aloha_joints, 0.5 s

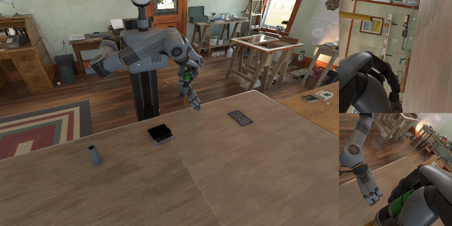R joints 80 34 -48 91 111 -84 -39, 507 78 349, -2 1 -100, -38 93 1, 26, tips 16 18 123, 25 60 125, 6 61 124, -14 42 56. L joints -15 50 -41 123 -60 -50 53, 462 211 101, 65 45 -61, -75 50 -43, 0, tips 17 -39 107, 24 -51 109, 6 -44 69, -13 -42 61. Torso joints 648. Base. Camera 1181 -289 722, -74 30 -60, 38 92 -2
[-0.268, 0.864, -0.722, 2.152, -1.050, -0.876, 0.923, 0.00, 0.017, -0.039, 0.107, 0.024, -0.051, 0.109, 0.006, -0.044, 0.069, -0.013, -0.042, 0.061, 1.395, 0.602, -0.839, 1.580, 1.943, -1.465, -0.674, 0.27, 0.016, 0.018, 0.123, 0.025, 0.060, 0.125, 0.006, 0.061, 0.124, -0.014, 0.042, 0.056, 0.648, 0.000, 0.000, 0.000]

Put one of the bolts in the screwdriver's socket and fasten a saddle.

[-0.089, 0.568, -0.950, 1.917, -1.517, -1.088, 0.863, 0.00, 0.018, -0.042, 0.106, 0.024, -0.048, 0.107, 0.006, -0.044, 0.069, -0.013, -0.042, 0.060, 1.399, 0.601, -0.837, 1.577, 1.945, -1.471, -0.673, 0.12, 0.020, 0.048, 0.115, 0.025, 0.047, 0.120, 0.006, 0.045, 0.116, -0.013, 0.042, 0.056, 0.648, 0.000, 0.000, 0.000]
